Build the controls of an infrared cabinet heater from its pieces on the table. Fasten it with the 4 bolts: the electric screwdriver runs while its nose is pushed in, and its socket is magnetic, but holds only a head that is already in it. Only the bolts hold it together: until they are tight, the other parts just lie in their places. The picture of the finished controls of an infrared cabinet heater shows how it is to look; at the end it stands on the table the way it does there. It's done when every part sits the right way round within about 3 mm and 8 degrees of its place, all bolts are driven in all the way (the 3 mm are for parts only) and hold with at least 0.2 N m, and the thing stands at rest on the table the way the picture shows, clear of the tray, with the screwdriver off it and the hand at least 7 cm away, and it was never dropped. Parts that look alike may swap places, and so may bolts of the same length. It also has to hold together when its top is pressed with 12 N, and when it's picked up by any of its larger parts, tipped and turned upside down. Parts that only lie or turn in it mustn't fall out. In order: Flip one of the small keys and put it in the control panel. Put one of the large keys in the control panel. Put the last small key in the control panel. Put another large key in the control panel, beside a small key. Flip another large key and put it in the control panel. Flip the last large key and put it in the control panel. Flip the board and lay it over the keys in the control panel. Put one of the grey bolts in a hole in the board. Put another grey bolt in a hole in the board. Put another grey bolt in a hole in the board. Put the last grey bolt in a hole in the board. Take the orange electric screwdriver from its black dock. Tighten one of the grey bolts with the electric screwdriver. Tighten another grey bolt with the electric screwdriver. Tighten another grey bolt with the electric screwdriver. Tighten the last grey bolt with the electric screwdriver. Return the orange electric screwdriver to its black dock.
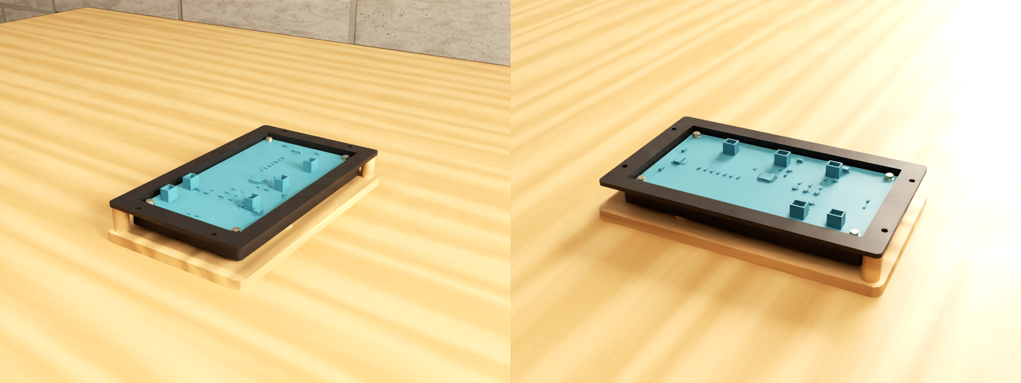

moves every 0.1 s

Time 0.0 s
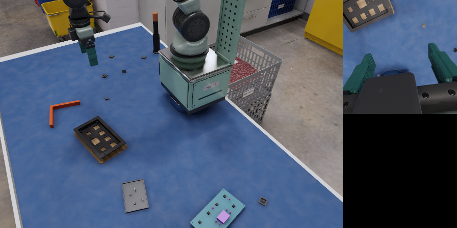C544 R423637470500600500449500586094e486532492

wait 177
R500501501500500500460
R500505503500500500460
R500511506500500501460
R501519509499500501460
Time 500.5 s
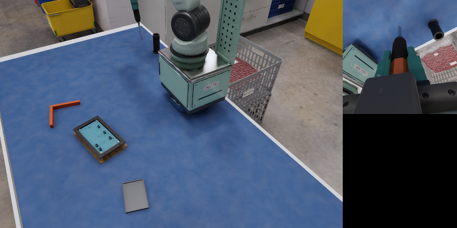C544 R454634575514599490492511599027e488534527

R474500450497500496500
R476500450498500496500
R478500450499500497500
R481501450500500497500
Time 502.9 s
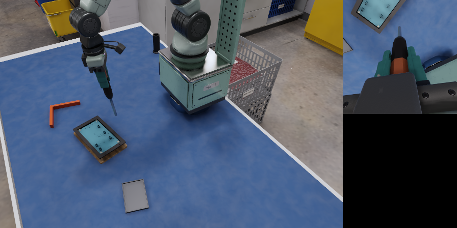C544 R441649443507600503491498600027e483535481

R513509455498500506500
R512508461499500505500
R510507470499500503500
R507508481499500502500
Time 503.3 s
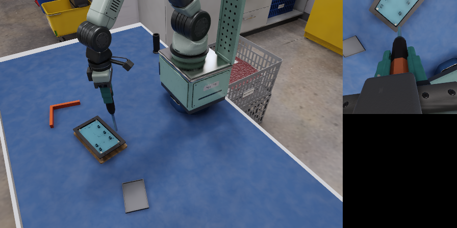C544 R446653428501600501492499600027e484537473

R503509490
R501507497
R500503500
hold
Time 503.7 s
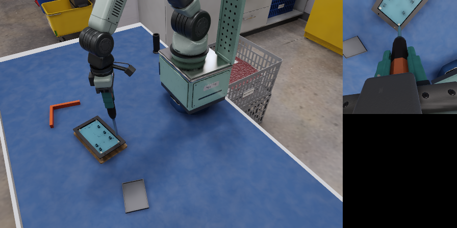C544 R446655426500600501492499600027e483539470

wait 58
R500500500
R500502499
R500504499
R500505499
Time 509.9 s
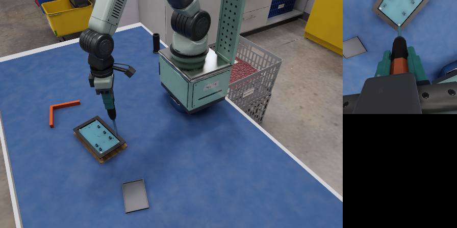C544 R446656426500600501492499600027e483539470

R500505500
R500505500
R500505500
R500505500
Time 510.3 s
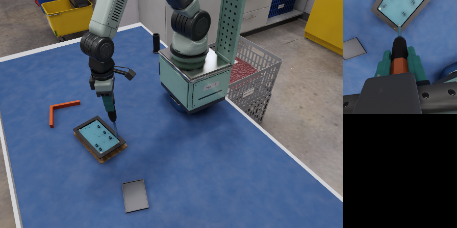C544 R446659426500600501492499600027e482540468

R500505500
R500505500
R500506500
R500506499
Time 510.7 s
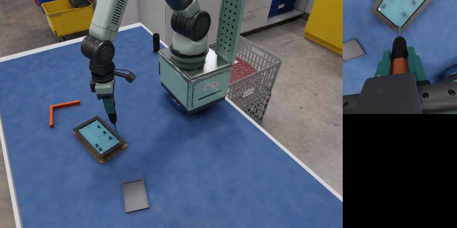C544 R446661426500600501492499600027e481541467

R500505499
R499504500
R499503500
R500502501
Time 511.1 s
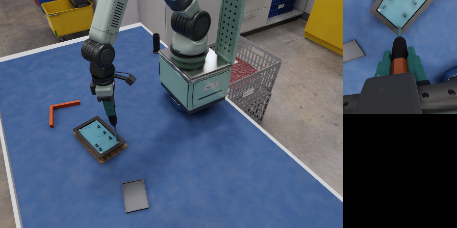C544 R446663426500600501492499600027e479542466

R500501500
R500501501
R501501501
hold
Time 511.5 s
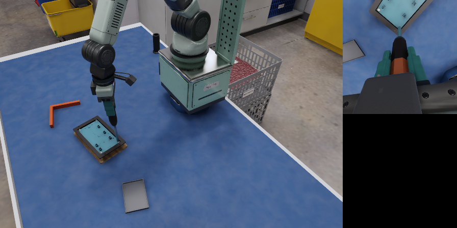C544 R446664426500600501492499600027e479542466

hold
R501501500
hold
R500502500
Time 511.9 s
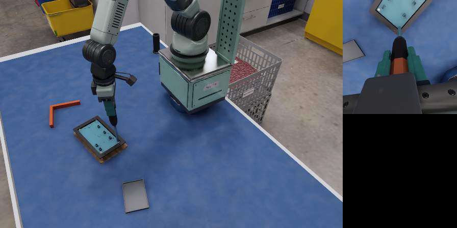C544 R446664426500600501492499600027e480542466

R500503499
R500504499
R500505500
R500506500
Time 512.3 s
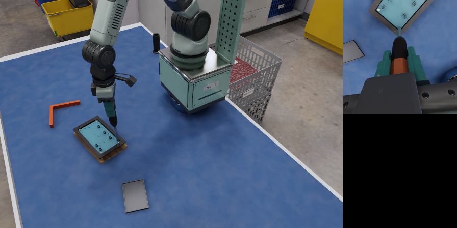C544 R446665426500600501492499600027e479543465

hold
R501505500
R500506500
hold
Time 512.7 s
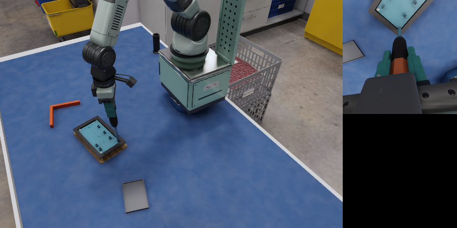C544 R446666426500600501492499600027e479543465

R500505499
hold
R500505500
hold
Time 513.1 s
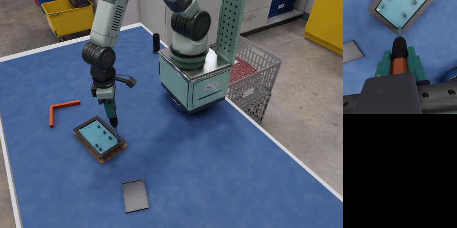C544 R446666426501600501492499600027e479544465

hold
R501505500
hold
R500505500
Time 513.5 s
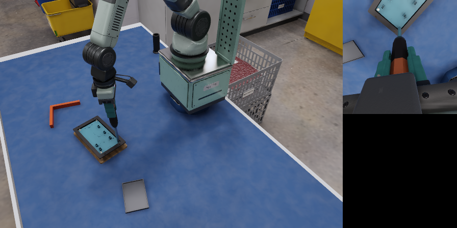C544 R447666426500600501492499600027e479543465

hold
R500506500
hold
hold
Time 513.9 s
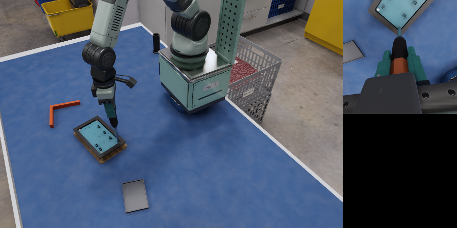C544 R446666426500600501492499600027e478544464

hold
hold
R500506501
hold
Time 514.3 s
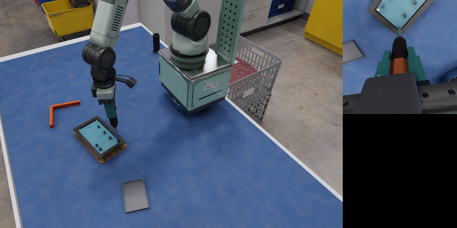C544 R446666426501600501492499600027e478544464

hold
R500506500
hold
hold
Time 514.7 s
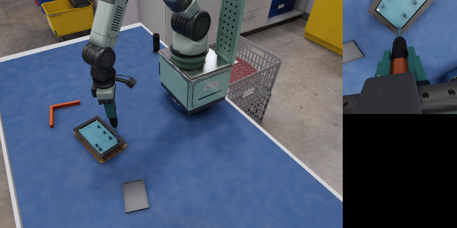C544 R446666426501600501492499600027e478544465

hold
R500506500
hold
hold
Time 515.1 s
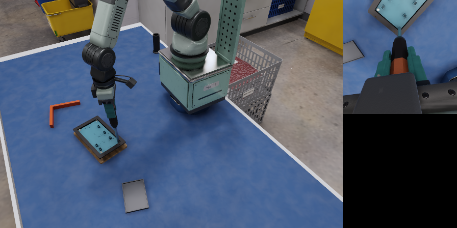C544 R446666426501600501492499600027e478544464

hold
hold
hold
hold
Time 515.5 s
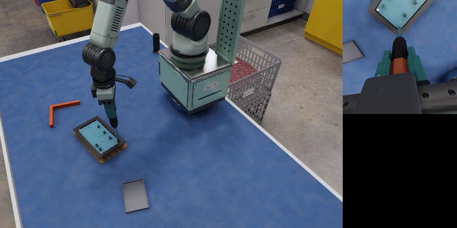C544 R446667426501600501492499600027e478544464

hold
hold
hold
hold
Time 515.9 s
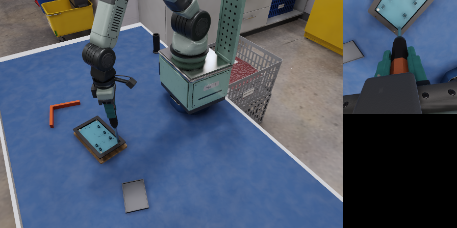C544 R446667426501600501491499600027e478544464

hold
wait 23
R499502499500500500500
R498498497501500499500
R495498494503500497500
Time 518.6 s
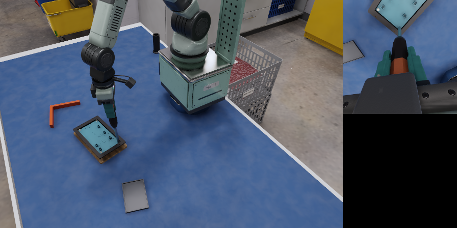C544 R446666425502600502491498600027e478544464

R492500491505500495500
R489502489506500493500
R486503487507500491500
R485504485508500490500
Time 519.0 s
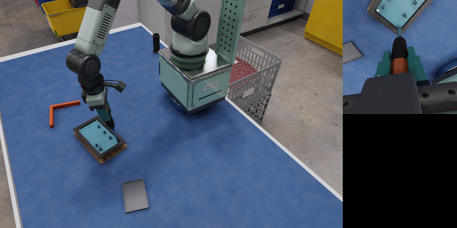C544 R442666421512598512491489599027e472551459

R484505484509500490500
R485506485509500491500
R485506487508500491500
R487506489507500492500
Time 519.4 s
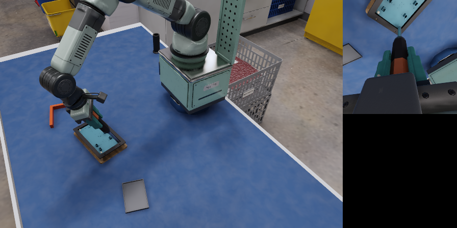C544 R436668415527592527488476596027e463566450

R489505491506500493500
R492501493505500495500
R496497496503500497500
hold
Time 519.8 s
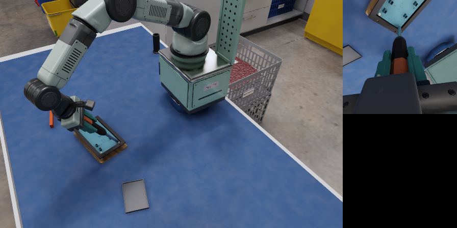C544 R432669412535588533486470594027e458576446

R499498500
R499499500
R499499500501500500500
hold
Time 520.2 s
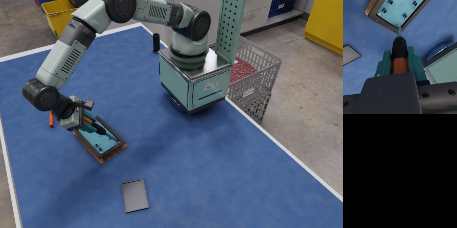C544 R432669412535587534486469594027e458576446

hold
hold
hold
hold
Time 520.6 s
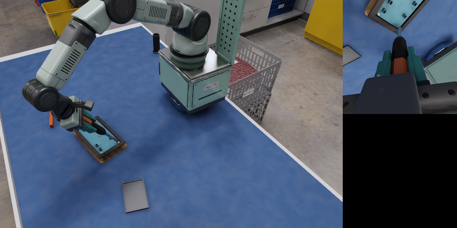C544 R432669412535587534486469594027e458577446

hold
hold
hold
hold
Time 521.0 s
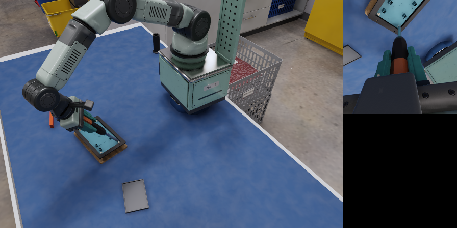C544 R432669412535587534486469594027e458577446

hold
hold
hold
hold
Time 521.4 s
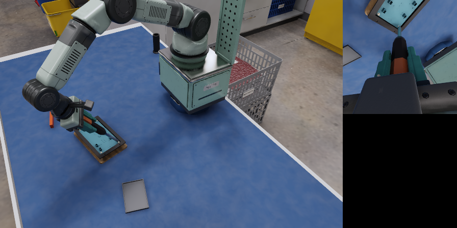C544 R432669412535587534486469594027e458577446

hold
hold
hold
hold
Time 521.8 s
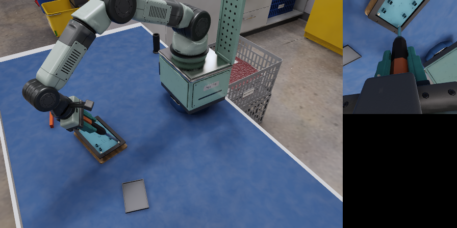C544 R432669412535587534486469594027e458577446

hold
hold
hold
hold
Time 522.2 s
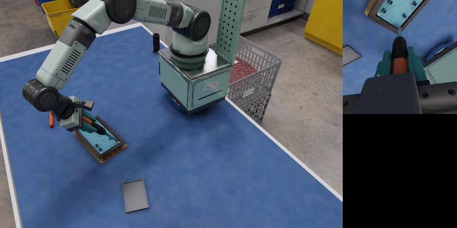C544 R432669412535587534486469594027e458577446

hold
hold
hold
hold
